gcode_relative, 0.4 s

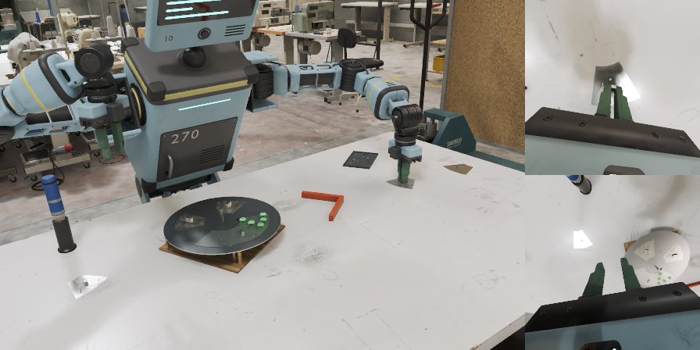R 350 -328 288, 0 1 -100, -46 89 1, 30. L 474 532 16, 0 0 -100, 98 -20 0, 7. Base. Camera 1423 -567 645, -79 47 -39, 53 84 -6

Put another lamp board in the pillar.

T2 G91 G1 X0.4 Y-0.2 Z6.9 A0.0 B0.0 C0.0 S0.0
